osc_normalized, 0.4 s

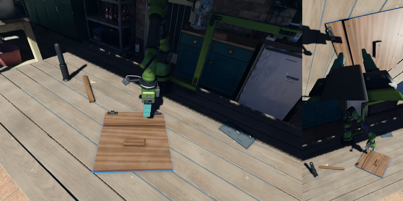R 335 136 111, 0 1 -100, 78 62 0, 54. Camera 792 431 593, -67 -40 -62, -57 82 8

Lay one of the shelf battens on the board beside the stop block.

[0.145, -0.180, 0.008, 0.000, 0.000, 0.000, -0.15]
